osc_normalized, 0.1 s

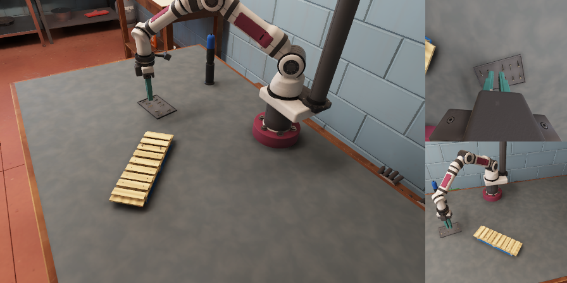R 343 -360 66, 0 1 -100, -20 -98 -1, 11. Camera 667 580 685, -42 -63 -66, -85 53 4

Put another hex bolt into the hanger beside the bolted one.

[-0.022, -0.030, -0.043, 0.001, 0.001, 0.109, 0.73]
